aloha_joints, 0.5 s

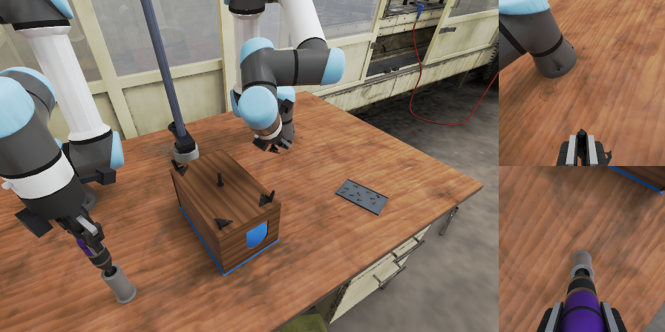R joints -4 -11 117 106 90 56, 464 -315 989, 0 0 -100, 87 50 0, 34. L joints 27 8 102 69 104 -38, 336 198 966, -47 51 -72, 87 42 -27, 7. Camera 861 -183 1394, -67 38 -64, 50 87 -2
[0.463, 0.143, 1.787, 1.199, 1.815, -0.666, 0.09, -0.070, -0.190, 2.048, 1.855, 1.571, 0.977, 0.39]

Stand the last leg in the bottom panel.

[0.804, 0.277, 1.617, 1.068, 1.941, -0.393, 0.00, -0.072, -0.192, 2.047, 1.853, 1.569, 0.976, 0.28]
